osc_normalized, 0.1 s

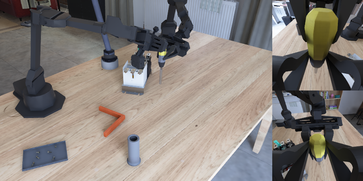R 420 -54 258, 0 87 -50, 100 -1 -1, 30. L 420 -53 208, 0 -87 -49, -100 0 1, 30. Camera 1019 -832 664, -59 60 -54, 72 69 -1

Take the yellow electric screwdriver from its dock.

[0.000, 0.000, 0.000, 0.000, 0.000, 0.000, -0.58, 0.000, 0.000, 0.000, 0.000, 0.000, 0.000, 0.39]
